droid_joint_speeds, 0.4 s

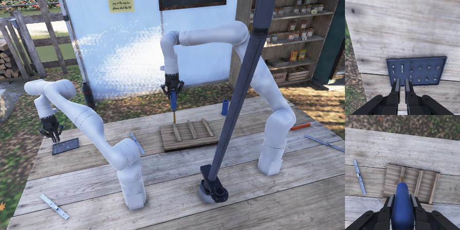R joints 28 41 -27 62 18 82 -46, 488 39 1013, 0 -1 -100, 10 -99 1, 32. L joints -36 70 4 32 3 91 31, 544 740 825, -26 -4 -97, 12 -99 1, 9. Camera -545 268 1596, 81 -17 -56, -24 -97 -5

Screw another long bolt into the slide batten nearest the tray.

[0.00, 0.00, 0.00, 0.00, 0.00, 0.00, 0.00, 0.74, 0.01, 0.07, 0.00, 0.05, 0.00, -0.12, -0.02, 0.88]
